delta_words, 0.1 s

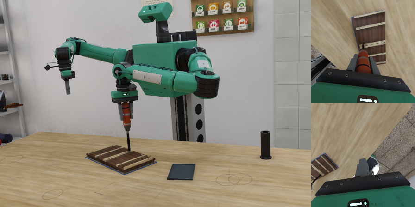R -495 255 1789, 0 100 0, -35 0 94, 0. L -156 338 1451, -1 100 0, -94 -1 -34, 34. Base. Camera 528, -1 19 98, 100 8 0

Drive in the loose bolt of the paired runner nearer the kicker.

R right 0 L down 2 tipaway 0 close 34 B500500500
